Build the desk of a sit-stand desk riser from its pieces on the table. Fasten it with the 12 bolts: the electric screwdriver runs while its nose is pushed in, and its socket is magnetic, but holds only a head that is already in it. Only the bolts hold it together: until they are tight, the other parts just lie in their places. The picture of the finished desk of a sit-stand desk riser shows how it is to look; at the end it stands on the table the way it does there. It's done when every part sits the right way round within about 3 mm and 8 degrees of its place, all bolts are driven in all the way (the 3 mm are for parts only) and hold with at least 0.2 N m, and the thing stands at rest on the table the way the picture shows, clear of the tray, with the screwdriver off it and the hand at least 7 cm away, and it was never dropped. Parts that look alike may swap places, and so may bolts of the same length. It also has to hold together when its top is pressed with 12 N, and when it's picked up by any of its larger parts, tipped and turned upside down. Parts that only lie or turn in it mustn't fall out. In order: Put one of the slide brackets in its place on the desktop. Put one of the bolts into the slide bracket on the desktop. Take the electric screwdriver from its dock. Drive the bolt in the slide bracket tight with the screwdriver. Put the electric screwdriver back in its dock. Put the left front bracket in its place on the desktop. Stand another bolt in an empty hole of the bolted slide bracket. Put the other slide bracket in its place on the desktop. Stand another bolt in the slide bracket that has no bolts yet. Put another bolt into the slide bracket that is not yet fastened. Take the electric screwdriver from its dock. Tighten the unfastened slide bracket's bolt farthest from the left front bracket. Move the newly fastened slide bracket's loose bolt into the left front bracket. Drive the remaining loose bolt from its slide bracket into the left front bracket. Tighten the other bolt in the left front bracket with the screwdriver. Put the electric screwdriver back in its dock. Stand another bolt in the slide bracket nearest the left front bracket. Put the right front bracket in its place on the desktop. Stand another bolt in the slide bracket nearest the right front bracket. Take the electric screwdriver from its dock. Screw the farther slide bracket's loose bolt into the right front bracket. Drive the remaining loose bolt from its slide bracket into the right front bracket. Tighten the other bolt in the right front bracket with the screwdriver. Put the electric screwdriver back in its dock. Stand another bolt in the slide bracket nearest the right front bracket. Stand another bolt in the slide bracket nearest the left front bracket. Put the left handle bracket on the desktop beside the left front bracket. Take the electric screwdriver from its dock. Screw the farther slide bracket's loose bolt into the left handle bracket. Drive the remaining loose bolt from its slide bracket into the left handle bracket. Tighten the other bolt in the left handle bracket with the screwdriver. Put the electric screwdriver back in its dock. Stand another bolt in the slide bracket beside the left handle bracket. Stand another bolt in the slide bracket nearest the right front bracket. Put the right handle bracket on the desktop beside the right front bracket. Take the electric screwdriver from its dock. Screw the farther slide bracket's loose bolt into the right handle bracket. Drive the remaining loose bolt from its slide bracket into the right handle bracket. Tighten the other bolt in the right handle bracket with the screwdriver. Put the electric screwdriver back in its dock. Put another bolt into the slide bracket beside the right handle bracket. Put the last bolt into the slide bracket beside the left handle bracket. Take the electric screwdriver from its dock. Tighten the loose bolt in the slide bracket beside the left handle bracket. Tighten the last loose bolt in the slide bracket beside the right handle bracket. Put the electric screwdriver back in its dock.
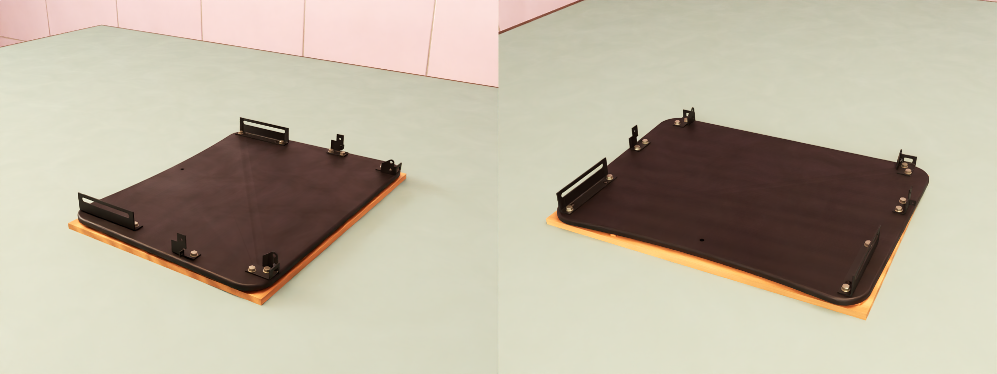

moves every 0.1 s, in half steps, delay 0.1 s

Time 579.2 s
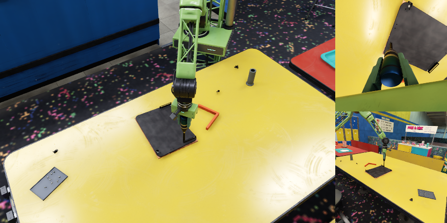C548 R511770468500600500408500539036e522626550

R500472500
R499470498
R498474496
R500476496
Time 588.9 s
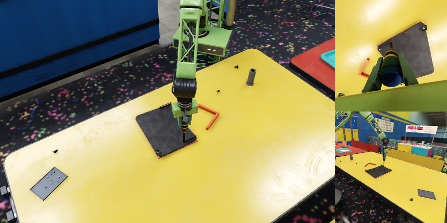C548 R511770469500600500405500470036e522626550

R500498500501462497500
R500498500499462498500
R500498500500464500500
R501498502500462500500
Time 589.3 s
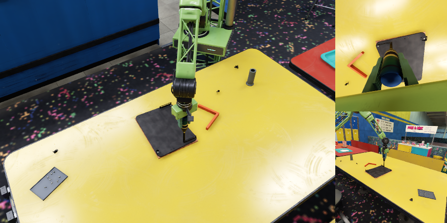C548 R511770468501600500417501444036e522626550

R500498500500466500500
R501496502501480497500
R500498500
R500498500500500500500
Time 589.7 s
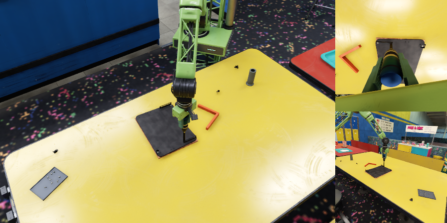C548 R510770468501600500430501429036e522626550

hold
hold
hold
hold
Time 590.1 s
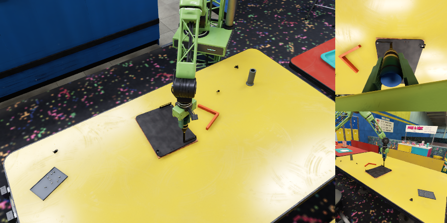C548 R511770468501600500429501429036e522626550

hold
hold
hold
R501498502500494500500
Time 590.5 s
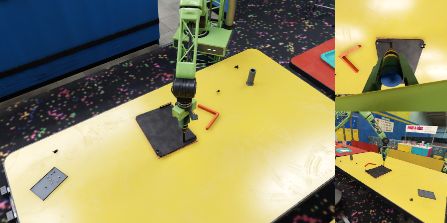C548 R511770468501600500429501429036e522626550

R500498500500480500500
R500498500500468500500
R500498500502462499500
R501498502500462500500
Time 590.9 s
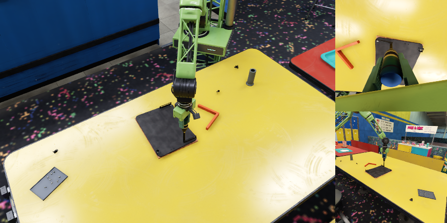C548 R511770468501600500442501418036e522626550

R501498502500462500500
R501498502502462499500
R500498500502462499500
R500498500502462499500
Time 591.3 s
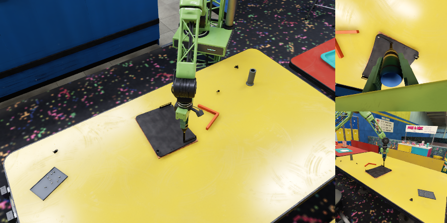C548 R510770468501600500468501405036e522626550

R500498500502462499500
R500496500500468500500
R500486500500482500500
R501478502
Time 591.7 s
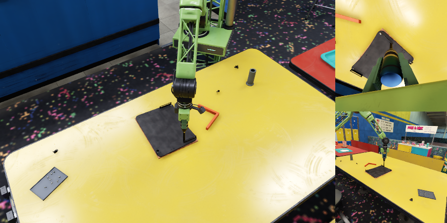C548 R510770468501600501493501400036e522626550

R501474502
R503472501
R504472500
R505478497
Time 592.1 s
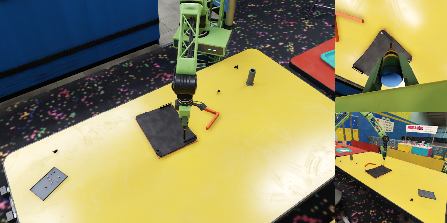C548 R511764468501600501494501400036e522623552

R504486498
hold
hold
hold
hold
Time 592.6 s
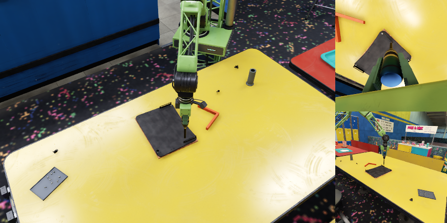C548 R511762468501600501494501400036e523622553

hold
hold
hold
hold
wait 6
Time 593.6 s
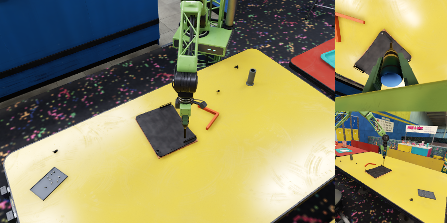C548 R511762468501600501494501400036e523622553

hold
hold
hold
hold
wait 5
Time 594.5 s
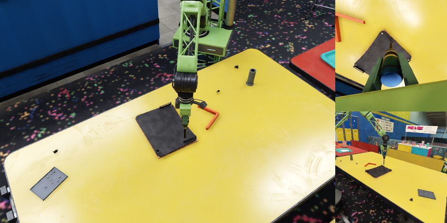C548 R511762468501600501494501400036e523622553

hold
hold
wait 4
R498496501500502500500
R496492500500508500500
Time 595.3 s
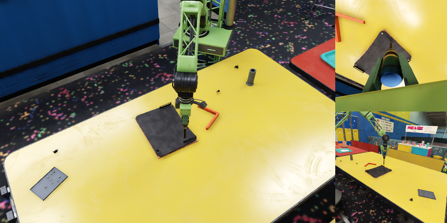C548 R511762468501600501494501400036e523622553

R492488497497518499500
R488484493497528499500
R485482492498534501500
R485482492498536501500
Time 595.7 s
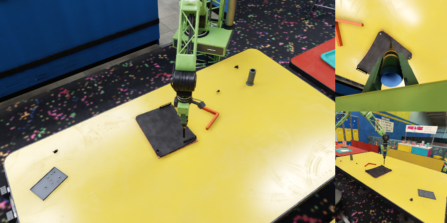C548 R510760467501600500481500402036e522621554

R485482492498538501500
R482484491499538498500
R484488490499538498500
R485488492498538501500
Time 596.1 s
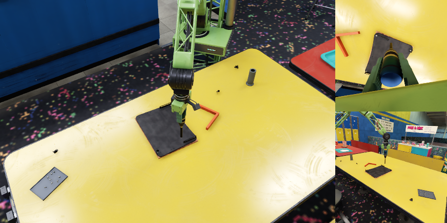C548 R506757466501600499455499411036e520621555

R487488491498536501500
R487488491499536498500
R484490490499538498500
R483490493500538500500
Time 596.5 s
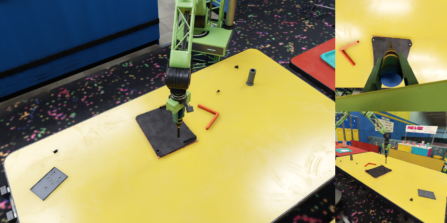C548 R503754464501600498431499427036e519621555

R483492493500538500500
R482494491497538499500
R484494490497536499500
R485492492499536498500
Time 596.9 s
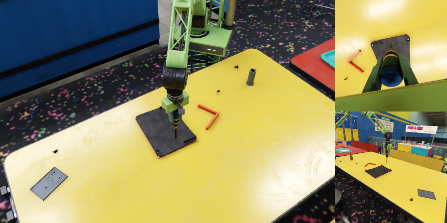C548 R500753462500600497413499450036e517621555

R485494492500538500500
R483496493500538500500
R484498490499538498500
R484500490499538498500
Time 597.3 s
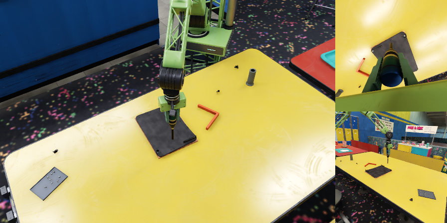C548 R496752460500600496403499476036e515622554

R485500492499536498500
R485502492500536500500
R482502491500538500500
R484502490501538497500
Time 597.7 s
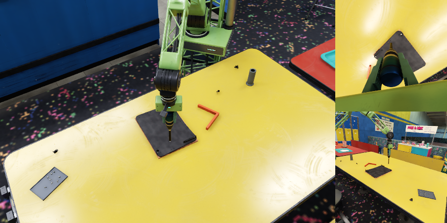C548 R493753458500600496400500504036e513624553

R482502491501538497500
R483504493500538500500
R485504492500538500500
R486504493500536500500
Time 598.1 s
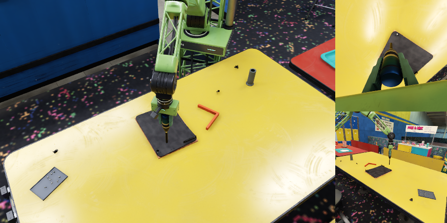C548 R489754456500600497406501533036e511627551

R483508493500536500500
R483510493499538498500
R485510492501538497500
R485508492502538499500
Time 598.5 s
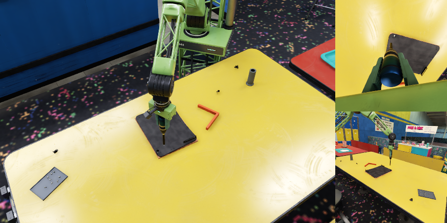C548 R486756455499600497418501558036e509629550

R485508492502538499500
R483510493500536500500
R485514492500534500500
R488512493502530499500
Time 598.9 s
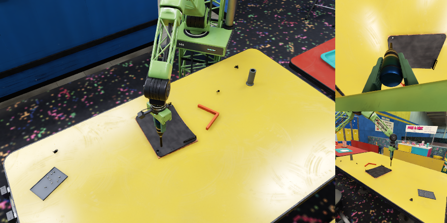C548 R483758453499600498438501578036e507632547

R490512494502522499500
R494514496500514500500
R497514499500508500500
hold
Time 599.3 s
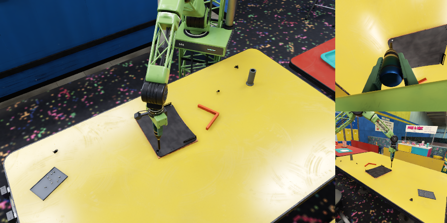C548 R481762451500600499453500588036e505635545

hold
hold
hold
hold
hold
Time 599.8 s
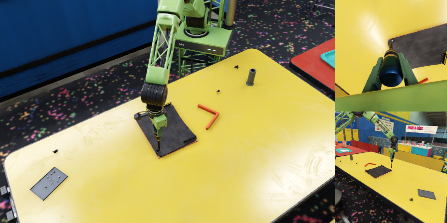C548 R480763451500600499454500589036e505636545

hold
hold
hold
hold
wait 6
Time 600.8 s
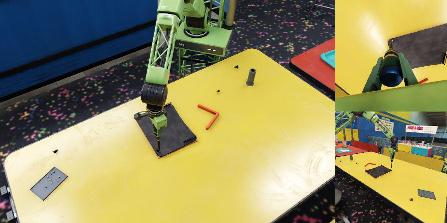C548 R480763451500600499454500589036e505636545

hold
hold
hold
hold
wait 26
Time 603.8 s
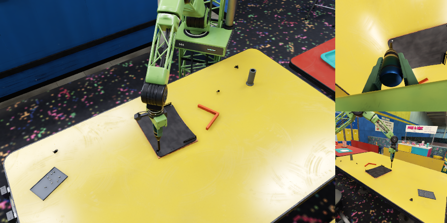C548 R480763451500600499454500589036e505636545

hold
hold
hold
hold
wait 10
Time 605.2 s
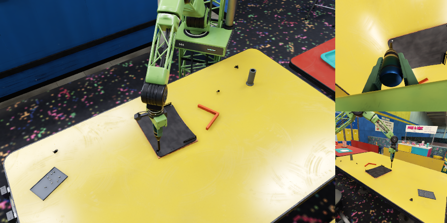C548 R480763451500600499454500589036e505636545

hold
hold
hold
hold
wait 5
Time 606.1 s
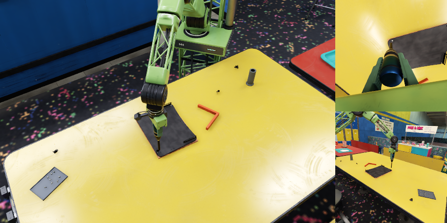C548 R480763451500600499454500589036e505636545

hold
hold
hold
hold
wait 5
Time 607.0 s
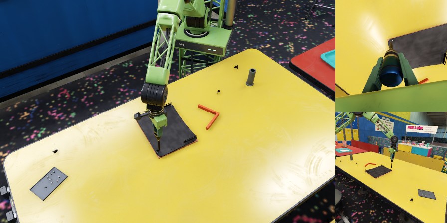C548 R480763451500600499454500589036e505636545

hold
hold
hold
hold
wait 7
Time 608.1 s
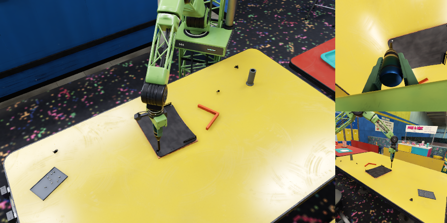C548 R480763451500600499454500589036e505636545

hold
hold
hold
hold
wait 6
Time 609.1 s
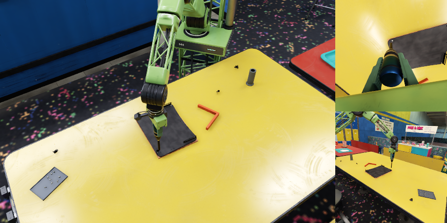C548 R480763451500600499454500589036e505636545

hold
hold
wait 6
R503502501
R504506503
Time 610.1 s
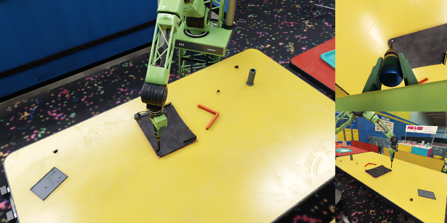C548 R480763451500600499454500589036e505636545

R504510505
R504510505
R504512503
R500512500
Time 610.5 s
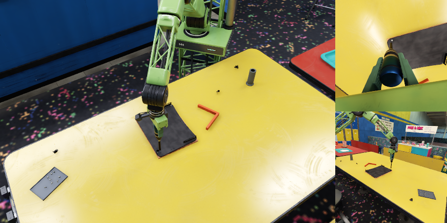C548 R481765452500600499454500589036e505636544

R500512500
R500512500
R500508500
R498504501
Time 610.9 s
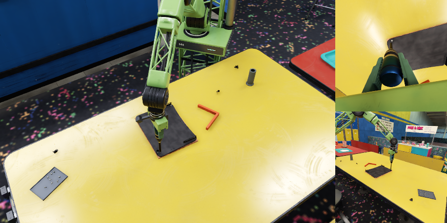C548 R481768452500600499454500589036e505638543

hold
R502498499
hold
R503498501
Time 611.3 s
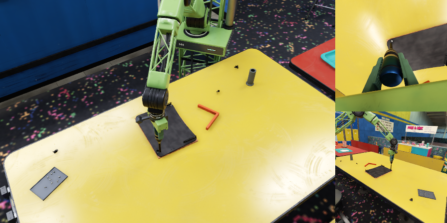C548 R481769452500600499454500589036e505638543

hold
R501498502
R501498502
R499498503
hold
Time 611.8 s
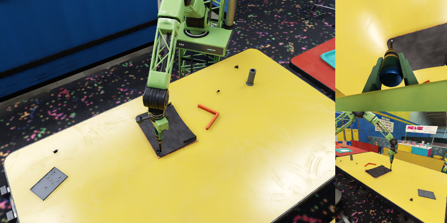C548 R482769452500600499454500589036e505638543

R498498501
R497498499
R498498496
hold
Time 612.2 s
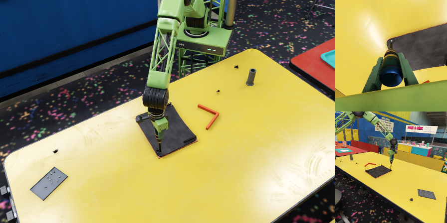C548 R481769452500600499454500589036e505638543

R502498499
R503498501
hold
R501498502
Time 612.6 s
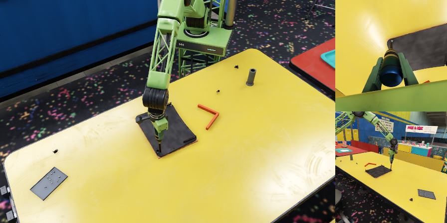C548 R482769452500600499454500589036e505638543

R502498504
R500498504
hold
R497500499
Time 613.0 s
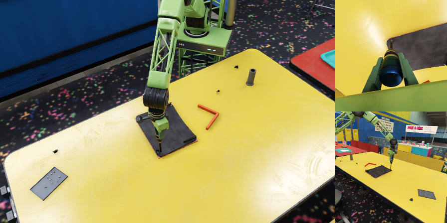C548 R482769453500600499454500589036e505638543

hold
R499498498
hold
R501498497
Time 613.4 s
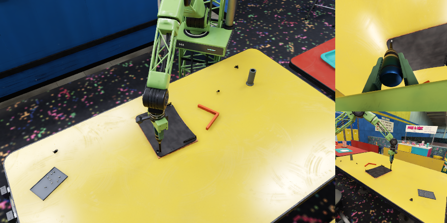C548 R481769452500600499454500589036e505638543

hold
R502500499
R501500502
hold
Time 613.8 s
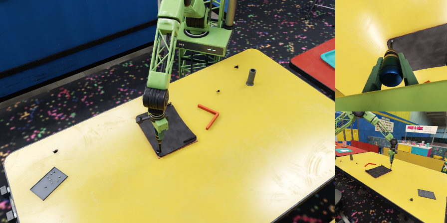C548 R482769452500600499454500589036e505638543

hold
hold
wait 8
R498500501
R497502499
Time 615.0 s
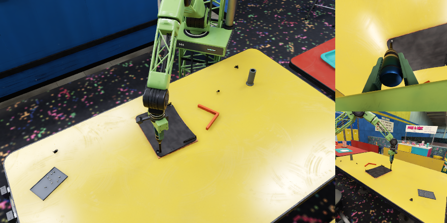C548 R482770452500600499454500589036e505638543

R499502498
R502500499
R503500501
R504500503
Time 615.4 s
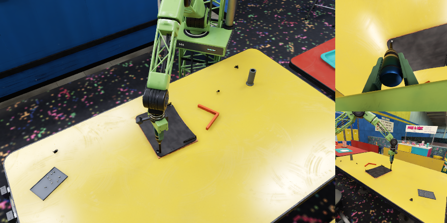C548 R482770452500600499454500589036e505639542

R502500504
R499500503
R497498499
R497498499
